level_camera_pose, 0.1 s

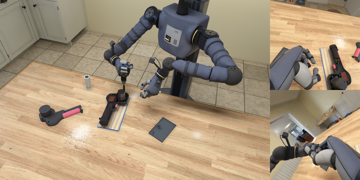R 1 756 932, 96 6 -29, -28 -7 -96, 0, tips 35 65 102, 20 40 67, 5 37 69, -9 31 65, -21 29 64. L 35 829 828, -64 71 28, 9 -29 95, 4, tips 18 -33 106, 18 -61 108, 6 -43 74, -10 -40 66, -21 -39 60. Base. Camera 1016, 0 70 71, 100 0 0
R500689483596506471472493404000t500500500i500500500m500500500r500500500l500500500 L509707457436571528509471595004t500500500i500500500m500500500r500500500l500500500 B500500500

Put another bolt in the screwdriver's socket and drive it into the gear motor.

Rt498503498i499506487m500507484r499512490l499510485
